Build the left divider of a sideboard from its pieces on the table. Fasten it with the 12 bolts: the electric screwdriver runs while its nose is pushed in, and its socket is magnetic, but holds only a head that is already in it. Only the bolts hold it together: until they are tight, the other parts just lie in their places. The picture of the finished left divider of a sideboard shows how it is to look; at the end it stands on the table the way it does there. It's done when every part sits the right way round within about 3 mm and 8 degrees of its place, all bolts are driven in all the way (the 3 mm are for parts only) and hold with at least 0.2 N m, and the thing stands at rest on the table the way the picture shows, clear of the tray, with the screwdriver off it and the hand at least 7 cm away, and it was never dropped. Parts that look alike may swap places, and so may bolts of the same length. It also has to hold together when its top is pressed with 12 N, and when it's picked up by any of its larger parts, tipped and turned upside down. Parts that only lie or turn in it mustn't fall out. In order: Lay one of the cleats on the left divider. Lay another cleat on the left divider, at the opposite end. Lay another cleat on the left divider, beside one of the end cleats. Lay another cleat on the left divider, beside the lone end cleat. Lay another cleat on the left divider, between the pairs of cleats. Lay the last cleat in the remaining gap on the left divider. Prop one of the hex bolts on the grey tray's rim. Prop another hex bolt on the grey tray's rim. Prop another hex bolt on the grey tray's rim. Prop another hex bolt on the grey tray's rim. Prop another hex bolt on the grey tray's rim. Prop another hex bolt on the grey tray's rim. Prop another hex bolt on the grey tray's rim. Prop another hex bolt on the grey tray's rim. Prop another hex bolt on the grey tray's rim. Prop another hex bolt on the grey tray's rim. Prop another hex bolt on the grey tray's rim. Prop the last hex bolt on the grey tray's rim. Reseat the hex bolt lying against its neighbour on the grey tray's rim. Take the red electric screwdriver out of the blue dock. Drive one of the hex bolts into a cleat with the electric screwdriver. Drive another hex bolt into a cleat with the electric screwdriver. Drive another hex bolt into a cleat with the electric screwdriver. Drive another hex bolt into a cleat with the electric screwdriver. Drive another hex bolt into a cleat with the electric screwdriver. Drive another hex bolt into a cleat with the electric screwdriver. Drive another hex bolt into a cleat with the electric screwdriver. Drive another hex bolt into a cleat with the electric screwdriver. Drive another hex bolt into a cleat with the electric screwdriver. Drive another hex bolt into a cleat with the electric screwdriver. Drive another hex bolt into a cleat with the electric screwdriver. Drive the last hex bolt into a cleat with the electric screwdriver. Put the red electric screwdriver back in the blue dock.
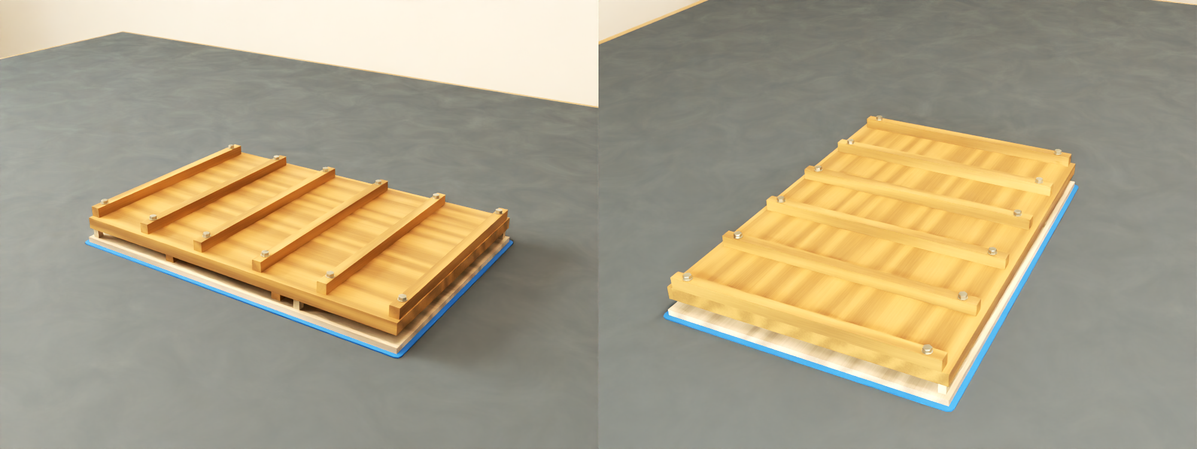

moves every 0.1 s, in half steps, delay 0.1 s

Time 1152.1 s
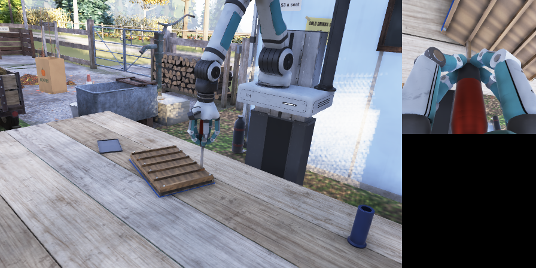C520 R509597493499600502487498599019t500481645i517494645m511513645r491514645l484496645e551450531

hold
hold
Ri474513480
hold
Rl530503479
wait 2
Rr514474479
hold
Rl530502479
hold
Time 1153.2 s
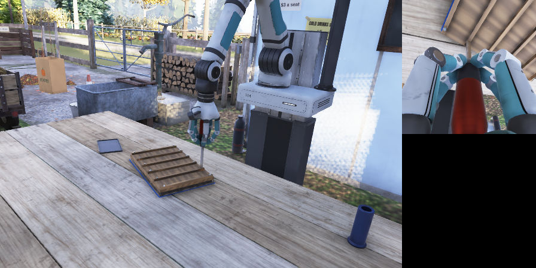C520 R509597493499600502487498599019t500481645i517494645m510514645r491514645l484495645e551450531

hold
Rm482480481
Ri475513480
hold
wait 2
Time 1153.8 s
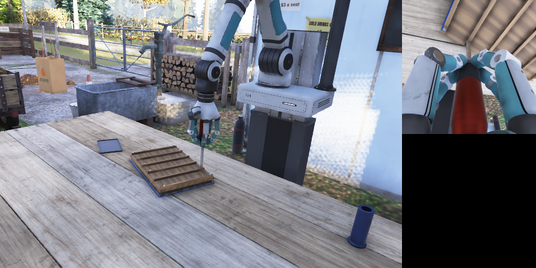C520 R509597493499600502487498599019t500481645i517495645m510514645r490513645l484495645e551450531

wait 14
Ri475512481
hold
hold
hold
hold
hold
Rl531502478
hold
hold
Rt500521486
